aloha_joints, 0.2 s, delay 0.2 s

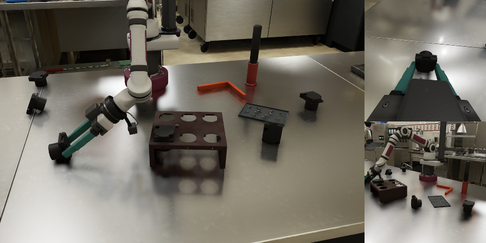R joints 9 62 87 -92 64 124, 443 -262 35, 0 -80 -60, -100 0 0, 49. Camera 1201 -133 531, -84 19 -51, 22 98 1
[0.154, 1.077, 1.525, -1.613, 1.118, 2.163, 0.62]

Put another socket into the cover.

[0.130, 0.914, 1.609, -1.440, 1.059, 1.901, 0.49]
